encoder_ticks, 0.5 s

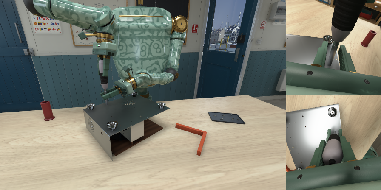R joints 112 46 -111 127 -126 100 -78, 396 -211 255, 11 -15 -98, -79 -61 0, 31. L joints 16 -6 -49 91 46 -36 156, 397 -216 151, 38 -89 -25, -92 -39 0, 26. Torso joints 355. Base. Camera 980 -120 364, -93 13 -35, 14 99 -1
3320,2574,787,3497,613,3190,1161,31,2231,1983,1491,3086,2570,1634,3828,26,355,0,0,2048

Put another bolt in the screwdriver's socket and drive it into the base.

3323,2574,789,3498,613,3193,1162,21,2231,1983,1490,3086,2570,1634,3828,26,355,0,0,2048
